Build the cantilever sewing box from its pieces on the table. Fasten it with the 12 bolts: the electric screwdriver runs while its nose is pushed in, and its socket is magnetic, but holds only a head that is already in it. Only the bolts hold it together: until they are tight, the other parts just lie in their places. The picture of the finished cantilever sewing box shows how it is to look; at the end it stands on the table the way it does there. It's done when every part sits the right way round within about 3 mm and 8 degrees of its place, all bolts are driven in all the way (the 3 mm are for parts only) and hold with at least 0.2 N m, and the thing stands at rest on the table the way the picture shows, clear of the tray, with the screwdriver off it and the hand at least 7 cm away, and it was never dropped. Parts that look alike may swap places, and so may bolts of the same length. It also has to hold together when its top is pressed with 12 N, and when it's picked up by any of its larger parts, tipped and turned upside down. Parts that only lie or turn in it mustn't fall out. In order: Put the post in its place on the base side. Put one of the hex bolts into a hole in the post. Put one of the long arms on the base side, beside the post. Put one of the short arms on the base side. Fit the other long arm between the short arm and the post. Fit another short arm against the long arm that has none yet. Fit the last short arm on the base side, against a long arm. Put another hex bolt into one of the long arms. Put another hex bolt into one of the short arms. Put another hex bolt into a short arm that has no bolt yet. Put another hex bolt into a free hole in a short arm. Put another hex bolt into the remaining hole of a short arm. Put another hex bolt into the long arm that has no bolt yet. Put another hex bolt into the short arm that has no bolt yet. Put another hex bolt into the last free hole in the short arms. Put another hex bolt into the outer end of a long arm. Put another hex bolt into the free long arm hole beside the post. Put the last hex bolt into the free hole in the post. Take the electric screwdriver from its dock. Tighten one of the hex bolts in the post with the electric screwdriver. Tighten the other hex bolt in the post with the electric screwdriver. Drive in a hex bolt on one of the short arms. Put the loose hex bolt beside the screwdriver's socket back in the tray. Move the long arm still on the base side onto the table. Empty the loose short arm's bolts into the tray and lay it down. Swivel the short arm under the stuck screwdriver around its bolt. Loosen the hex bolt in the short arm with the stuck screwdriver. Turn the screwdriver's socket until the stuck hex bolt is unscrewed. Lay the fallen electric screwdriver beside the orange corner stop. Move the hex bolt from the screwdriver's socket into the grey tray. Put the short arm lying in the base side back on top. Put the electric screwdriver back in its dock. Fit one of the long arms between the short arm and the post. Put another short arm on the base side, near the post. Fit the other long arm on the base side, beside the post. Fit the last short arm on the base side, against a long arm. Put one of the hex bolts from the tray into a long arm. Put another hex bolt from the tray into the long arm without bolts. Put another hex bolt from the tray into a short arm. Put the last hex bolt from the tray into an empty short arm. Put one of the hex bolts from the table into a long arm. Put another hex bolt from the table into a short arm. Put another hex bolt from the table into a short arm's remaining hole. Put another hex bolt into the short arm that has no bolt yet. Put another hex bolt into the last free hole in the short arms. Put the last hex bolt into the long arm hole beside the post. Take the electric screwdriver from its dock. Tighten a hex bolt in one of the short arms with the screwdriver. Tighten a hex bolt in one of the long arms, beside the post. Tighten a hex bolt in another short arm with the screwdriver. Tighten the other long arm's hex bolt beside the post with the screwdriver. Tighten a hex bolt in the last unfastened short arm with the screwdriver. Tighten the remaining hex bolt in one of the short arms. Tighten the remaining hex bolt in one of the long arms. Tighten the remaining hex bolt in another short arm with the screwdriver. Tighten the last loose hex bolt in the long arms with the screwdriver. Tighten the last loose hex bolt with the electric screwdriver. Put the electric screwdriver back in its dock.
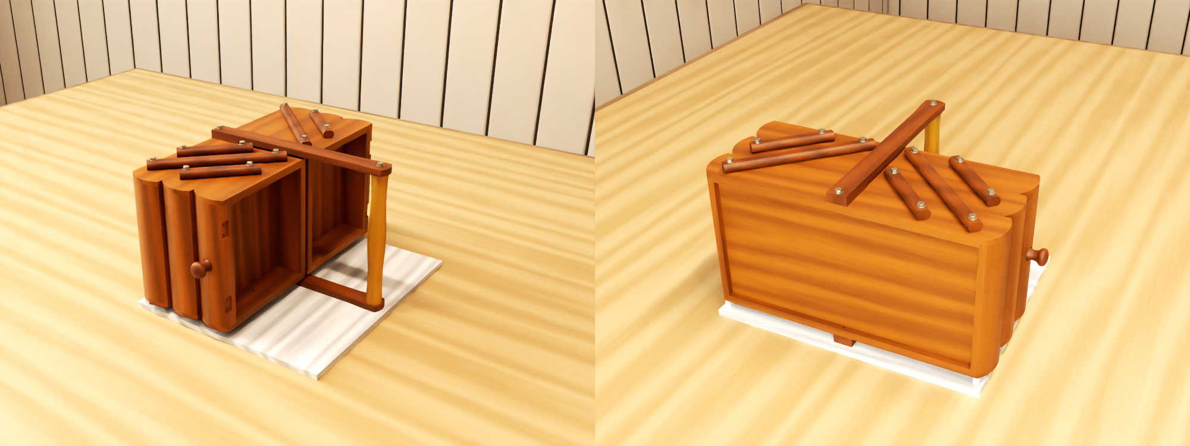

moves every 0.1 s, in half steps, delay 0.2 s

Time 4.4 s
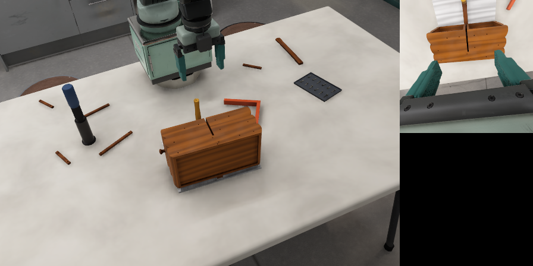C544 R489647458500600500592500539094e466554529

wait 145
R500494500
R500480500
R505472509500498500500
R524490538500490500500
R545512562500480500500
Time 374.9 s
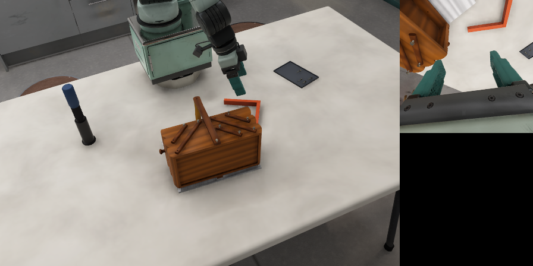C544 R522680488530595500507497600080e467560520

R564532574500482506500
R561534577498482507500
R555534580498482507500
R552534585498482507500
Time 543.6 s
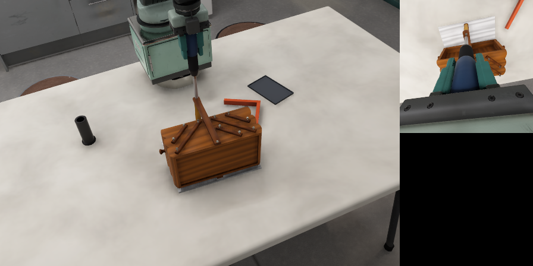C544 R483648481500600499595501531034e459547547

R498500507
R497500506
R498500504
hold
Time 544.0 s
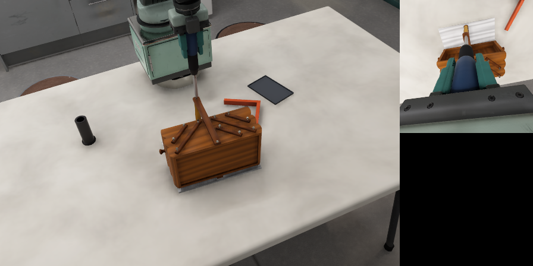C544 R483649483500600499595501531034e459546548

R500500500
hold
R500502500
hold
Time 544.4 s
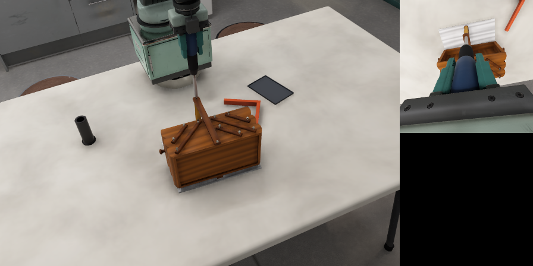C544 R482649483500600499595501531034e459546548

R500502500
R500504500
R500506500
R500508500
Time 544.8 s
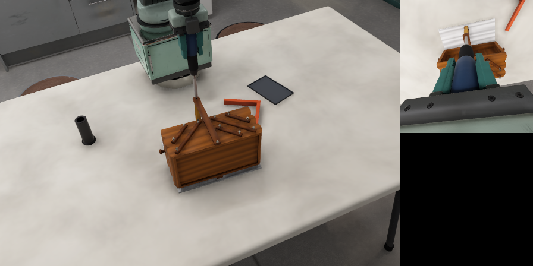C544 R482649483500600499595501531034e459546548

R500510500
hold
hold
R499506501
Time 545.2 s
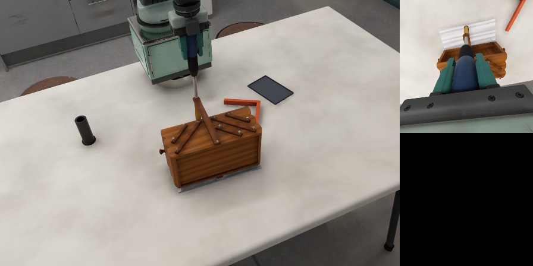C544 R482650483499600499595501531034e459546547

hold
hold
hold
hold
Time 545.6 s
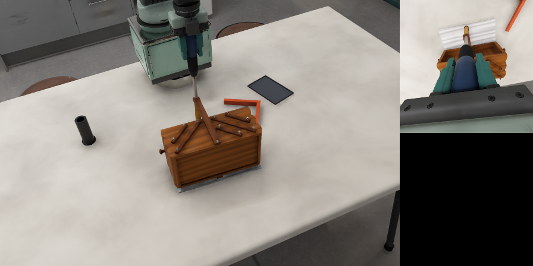C544 R482650483500600499595501531034e459546547

hold
hold
hold
hold
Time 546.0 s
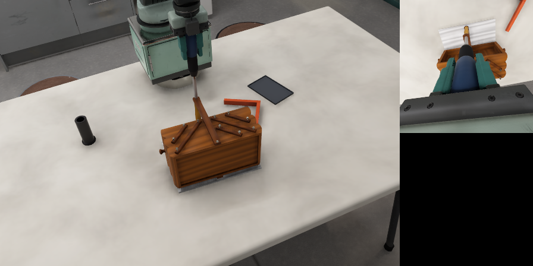C544 R482650483500600499595501531034e459546547

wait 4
R500508500
R499510501
R499510501499500499500
R499510501
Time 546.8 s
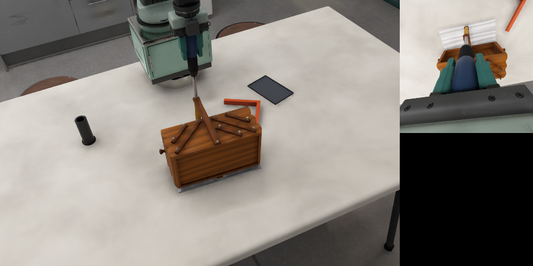C544 R482651483500600499595501531034e459546547

hold
hold
hold
R500508500
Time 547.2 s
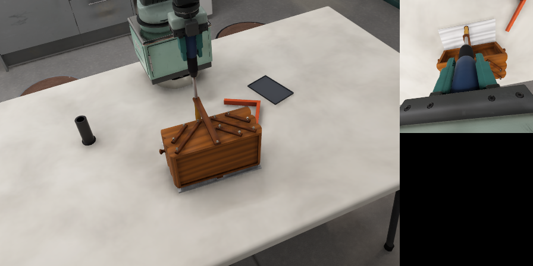C544 R482651483500600499595500531034e459546547

hold
hold
R500508500
hold
